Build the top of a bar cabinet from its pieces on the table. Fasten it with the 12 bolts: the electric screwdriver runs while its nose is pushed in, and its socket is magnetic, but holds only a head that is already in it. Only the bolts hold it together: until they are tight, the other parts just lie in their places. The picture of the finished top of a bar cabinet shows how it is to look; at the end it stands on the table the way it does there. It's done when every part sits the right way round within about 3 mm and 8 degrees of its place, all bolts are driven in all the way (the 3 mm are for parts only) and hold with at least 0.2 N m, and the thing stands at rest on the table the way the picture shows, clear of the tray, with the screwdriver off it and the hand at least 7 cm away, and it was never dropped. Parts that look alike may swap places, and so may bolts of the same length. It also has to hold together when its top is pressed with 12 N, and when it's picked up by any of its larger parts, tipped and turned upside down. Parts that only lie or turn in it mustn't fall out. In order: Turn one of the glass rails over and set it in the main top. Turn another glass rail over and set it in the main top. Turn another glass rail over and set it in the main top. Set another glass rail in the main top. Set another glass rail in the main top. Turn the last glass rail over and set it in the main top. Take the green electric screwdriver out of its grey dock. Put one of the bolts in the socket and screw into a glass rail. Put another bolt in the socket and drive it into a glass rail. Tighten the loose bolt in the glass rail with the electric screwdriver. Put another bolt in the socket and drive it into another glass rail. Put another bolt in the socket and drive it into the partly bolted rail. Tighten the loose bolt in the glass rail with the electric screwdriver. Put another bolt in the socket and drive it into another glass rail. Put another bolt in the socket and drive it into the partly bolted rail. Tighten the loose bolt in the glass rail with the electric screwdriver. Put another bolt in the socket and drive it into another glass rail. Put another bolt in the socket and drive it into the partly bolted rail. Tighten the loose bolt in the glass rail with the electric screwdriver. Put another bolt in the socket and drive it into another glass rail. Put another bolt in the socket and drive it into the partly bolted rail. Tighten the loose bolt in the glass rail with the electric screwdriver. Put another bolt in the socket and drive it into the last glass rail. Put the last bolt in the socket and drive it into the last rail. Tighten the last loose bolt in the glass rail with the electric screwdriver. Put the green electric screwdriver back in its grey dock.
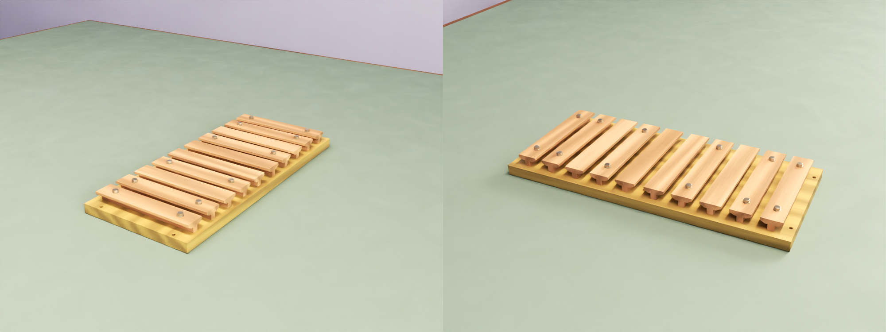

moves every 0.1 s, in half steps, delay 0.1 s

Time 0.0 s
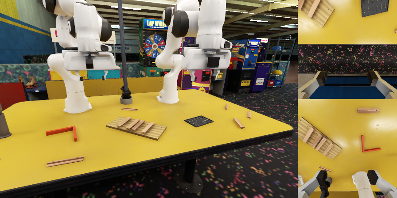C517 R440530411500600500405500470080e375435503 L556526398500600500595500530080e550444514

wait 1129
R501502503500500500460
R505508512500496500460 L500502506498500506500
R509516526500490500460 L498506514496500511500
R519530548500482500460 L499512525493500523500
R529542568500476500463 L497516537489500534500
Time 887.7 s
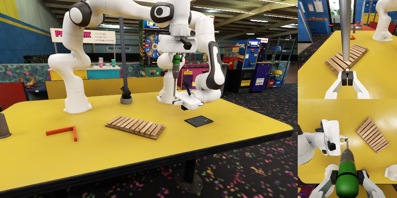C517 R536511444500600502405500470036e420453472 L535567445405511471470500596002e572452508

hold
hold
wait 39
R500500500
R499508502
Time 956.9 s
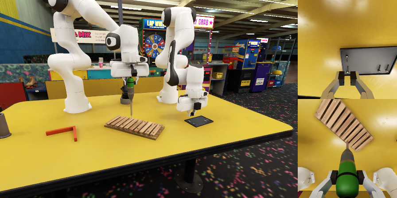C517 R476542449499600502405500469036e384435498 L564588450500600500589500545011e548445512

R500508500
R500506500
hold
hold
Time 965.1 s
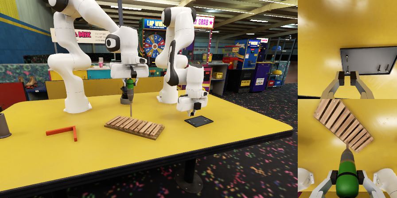C517 R476544448499600502405500469036e385435497 L564588450500600500590500545011e548445512

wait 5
R500502500
R500506500
R500508500
R500508500
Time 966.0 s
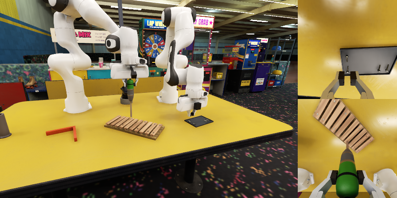C517 R476545448499600502405500469036e385435497 L564588450500600500590500545011e548445512

hold
R498502499
hold
hold
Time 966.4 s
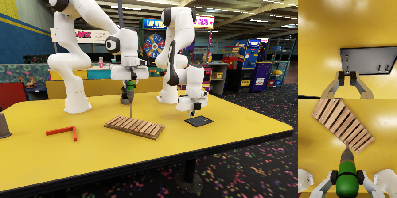C517 R476546448499600502405500469036e386435496 L564588450500600500590500545011e548445512

R500498500
hold
hold
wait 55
L499508502497500503500
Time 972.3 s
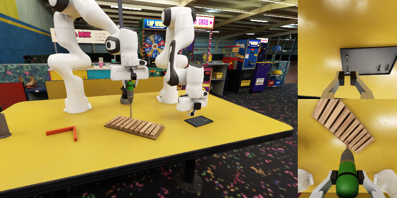C517 R476546448499600502405500469036e386435496 L564588450500600500590500545011e548445512

L496518505495500509500
L497530510494498513500e520514477
L496538511493496515500
L497536510495498511500
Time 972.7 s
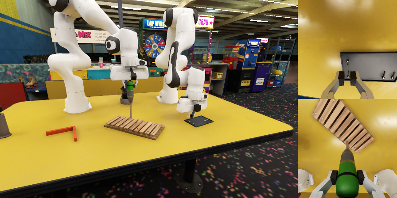C517 R476546448499600502405500469036e386435496 L563594452492600496589509545011e552448508

L499526504
L498514499499500502500
L500508500
L500504500
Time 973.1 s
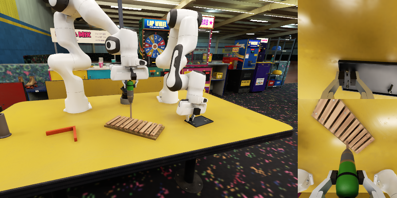C517 R476546448499600502405500469036e386435496 L563598452490599494588512545011e556450505

hold
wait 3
L500500500500500500496
hold
hold
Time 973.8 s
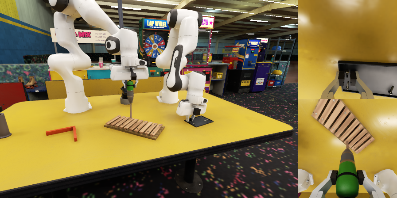C517 R476546448499600502405500469036e386435496 L563598452490599494588512546011e556450505

hold
L500500500500500500497
hold
hold
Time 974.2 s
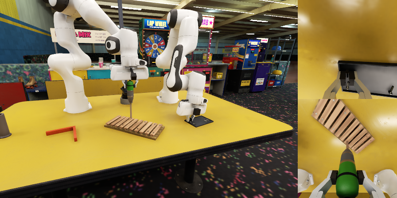C517 R476546448499600502405500469036e386435496 L563598452490599494588512546006e556450505

L501500503501500498506
L505498504502500492500
L508498502506500487500
L508500502509500484500
L506502502507500485500
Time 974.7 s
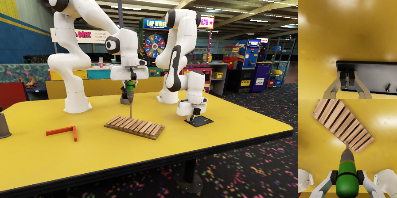C517 R476546448499600502405500469036e386435496 L564598453495600498589505546006e550450504

hold
hold
hold
hold
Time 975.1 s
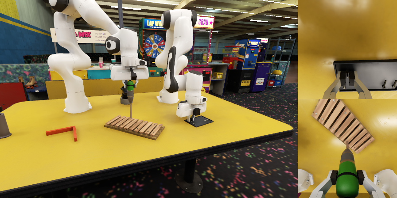C517 R476546448499600502405500469036e386435496 L565598453500600500589500546006e547450504

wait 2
L500500500500500500514
L500500500500500500504
L501500498
L504500493
L507500492
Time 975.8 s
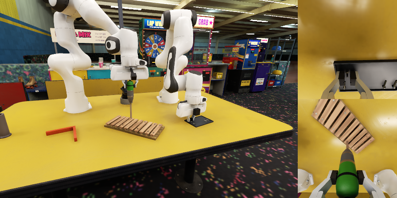C517 R476546448499600502405500469036e386435496 L565598453500600500589500546010e547451503

L507502492
L504502493
hold
hold
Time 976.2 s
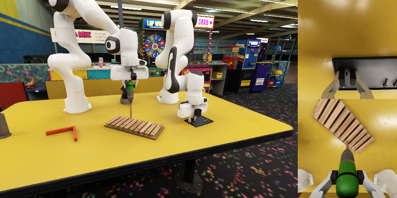C517 R476546448499600502405500469036e386435496 L566598451500600500589500546010e547451503

L498500499500500500497
hold
L500500500500500500504
hold
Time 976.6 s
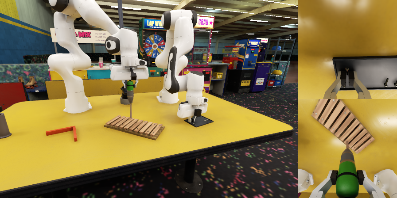C517 R476546448499600502405500469036e386435496 L566598451500600500589500546004e547451503

hold
hold
L497500501
L496500505
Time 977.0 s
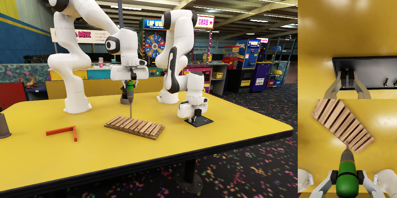C517 R476546448499600502405500469036e386435496 L566598451500600500589500546004e547451503

L496500507
L496500505
L499502504
L499502502
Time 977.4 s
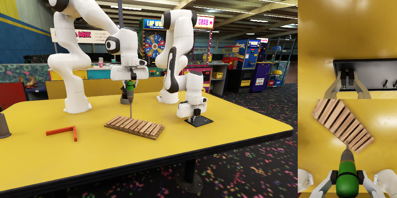C517 R476546448499600502405500469036e386435496 L565599452500600499589500546004e547451503

hold
hold
hold
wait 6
L500500500500500500495
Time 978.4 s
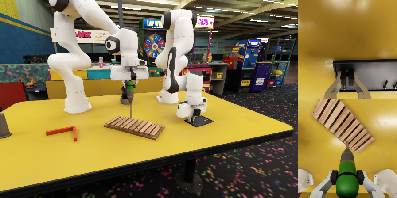C517 R476546448499600502405500469036e386435496 L565599452500600500589500546004e547451503

hold
hold
hold
L500494500
L500482500
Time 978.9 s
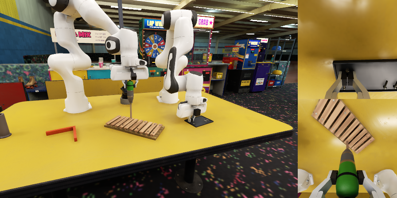C517 R476546448499600502405500469036e386435496 L565599452500600500589500546002e547451503

L498462499
L496434499504498501500
L492418500509490505500
L484424499521476513500
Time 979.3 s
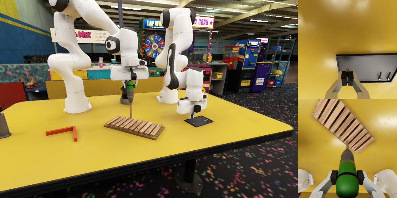C517 R476546448499600502405500469036e386435496 L565591453500600500589500547002e546446510

L479444500531466520500
L475464499535460528500
L473480498534458532500
L473486498533458535500
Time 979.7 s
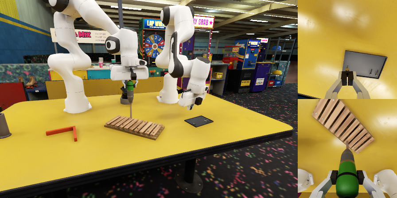C517 R476546448499600502405500469036e386435496 L560578452482596519573500568002e547442518

L474486496531458537500
L473486494527456540500
L471488493525456541500
L473486494521458542500
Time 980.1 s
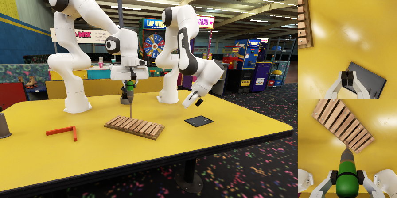C517 R476546448499600502405500469036e386435496 L554575452451583528549500587002e550445512

L473486494516458545500
L473486492513456546500
L473486492511456547500
L474484490507456546500
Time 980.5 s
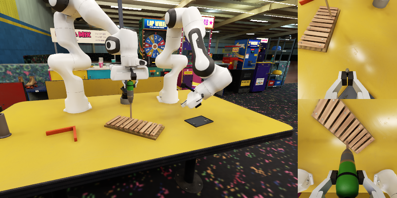C517 R476546448499600502405500469036e386435496 L549573450425563518524500597002e553447509

L476484490502456547500
L478484491500456548500
L476484488496456547500
L469486486493460542500
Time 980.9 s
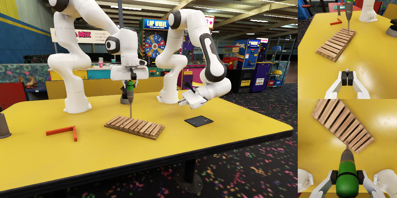C517 R476546448499600502405500469036e386435496 L543569448406535493493500600002e558450506

L465490485492468533500
L464496487496482520500
L471498491
L482498497
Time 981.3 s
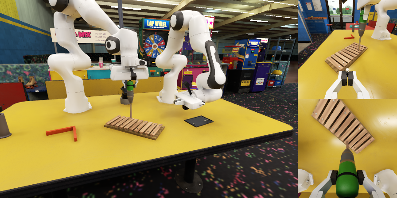C517 R476546448499600502405500469036e386435496 L536567446405512471471500596002e560452504

hold
hold
hold
hold
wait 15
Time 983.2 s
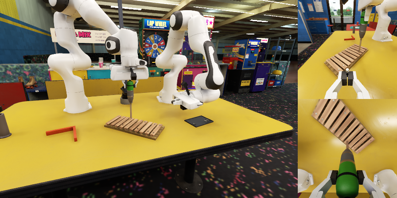C517 R476546448499600502405500469036e386435496 L534567445405511471471500596002e559452504

hold
hold
hold
hold
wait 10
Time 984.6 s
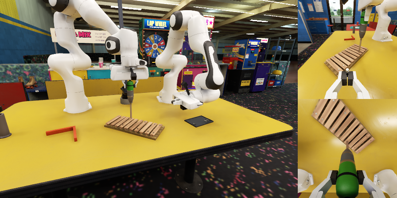C517 R476546448499600502405500469036e386435496 L534567445405511471471500596002e559452504

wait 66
R500500500
R500502500
R500504500
R500508500
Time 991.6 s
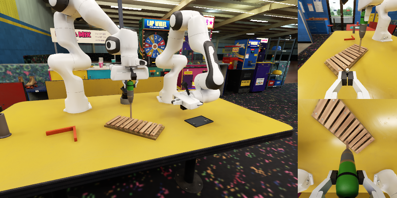C517 R476546448499600502405500469036e386435496 L534567445405511471471500596002e559452504

R500510500
R500510500
hold
R500508500
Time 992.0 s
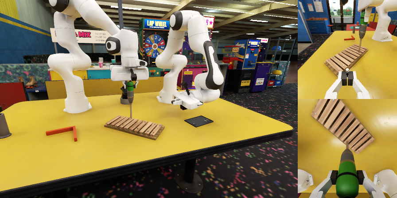C517 R476547448499600502405500469036e386435496 L534566445405511471471500596002e559452504

hold
R500508500
hold
R498508499
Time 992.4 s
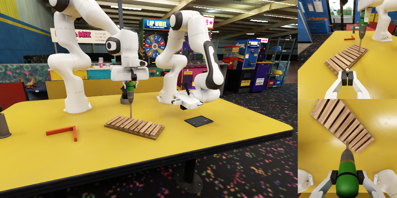C517 R476547448499600502405500469036e386435495 L534567445405511471471500596002e559452504

hold
hold
R500508500
hold
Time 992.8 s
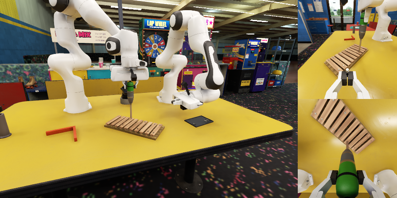C517 R476547448499600502405500469036e386435495 L534566445405511471471500596002e559452504

hold
hold
hold
R500508500
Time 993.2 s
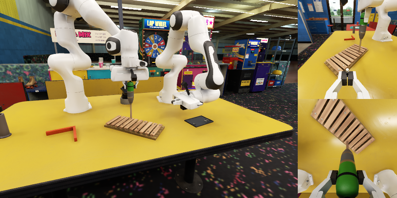C517 R476547448499600502405500469036e387436495 L534567445405511471471500596002e559452504

hold
hold
hold
R500506500
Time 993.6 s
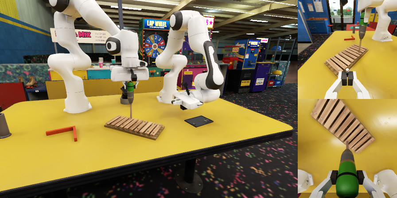C517 R476547448499600502405500469036e387436495 L534566445405511471471500596002e559452504

hold
R499508502
hold
hold
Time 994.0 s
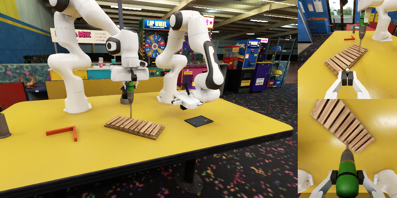C517 R476548448499600502405499469036e387436495 L534566445405511471471500596002e559452504

hold
R498508499
hold
hold
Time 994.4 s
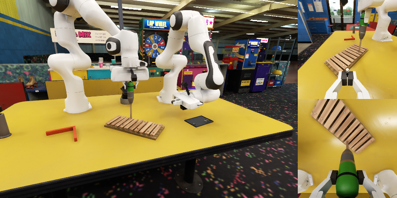C517 R476548448499600502405500469036e387436495 L534567445405511471471500596002e559452504

hold
R499508502
R497508501
hold
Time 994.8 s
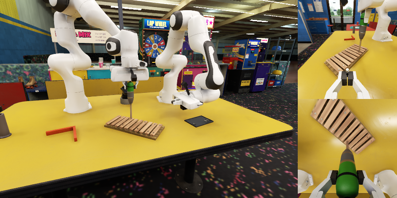C517 R476548448499600502405500469036e387436495 L534567445405511471471500596002e559452504

hold
R499510502
hold
R500508500
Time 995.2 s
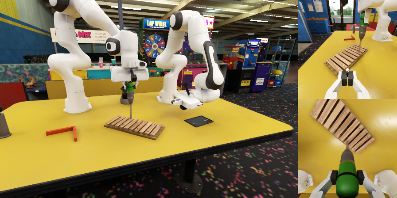C517 R476548448499600502405500469036e387436495 L534567445405511471471500596002e559452504

hold
hold
hold
hold
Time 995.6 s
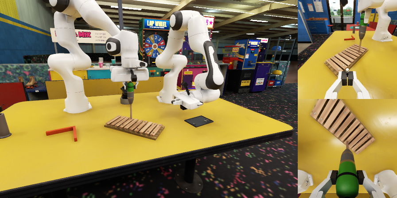C517 R476548448499600502405500469036e387436495 L534566445405511471471500596002e559452504

hold
hold
hold
R498508499
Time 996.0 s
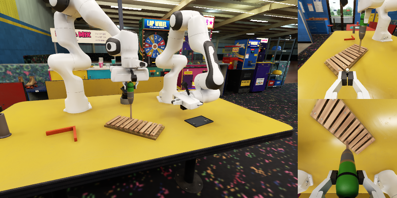C517 R476548448499600502405500469036e387436495 L534566445405511471471500596002e559452504

hold
R500508500
hold
R499508502
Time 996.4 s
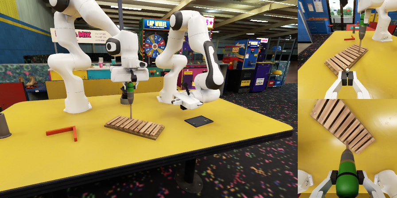C517 R476548448499600502405500469036e387436495 L534567445405511471471500596002e559452504

hold
hold
hold
hold
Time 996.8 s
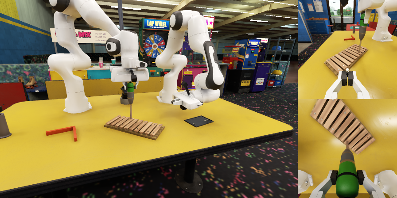C517 R476548448499600502405500469036e387436495 L534566445405511471471500596002e559452504

hold
R498508499
hold
hold
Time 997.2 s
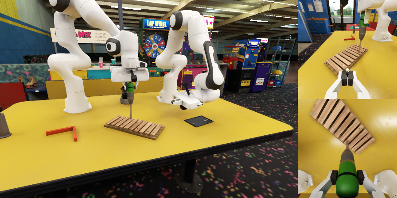C517 R476549448499600502405500469036e387436495 L534567445405511471471500596002e559452504

hold
hold
R499508502
hold
